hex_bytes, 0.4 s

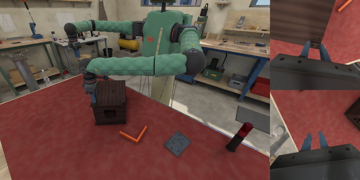R -490 352 1029, 0 100 0, 81 0 -59, 26. L -241 461 582, -1 100 1, 8 1 -100, 33. Base. Camera 1434, 1 56 83, 100 -1 0

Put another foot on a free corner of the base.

7FF7FA803800800800C4478C7FF8DC800800800FFF800800800
